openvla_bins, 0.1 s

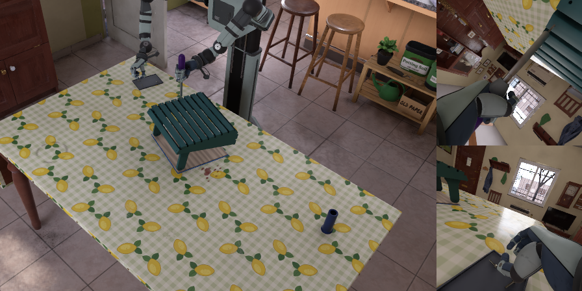R -431 -363 2395, 16 98 15, -65 22 -73, 3, tips 15 28 90, 15 51 92, 6 36 62, -8 34 55. L -174 -294 1939, -20 73 -66, 98 13 -14, 0, tips 30 -53 87, 17 -30 59, 4 -29 58, -8 -27 54. Base. Camera 1449, 7 -72 -69

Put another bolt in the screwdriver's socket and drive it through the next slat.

128 128 128 128 128 128 9 128 128 128 128 128 128 128 128 128 128 128 128 127 128 128 128 128 128 0 128 128 128 128 128 128 128 128 128 128 128 128 128 128 128
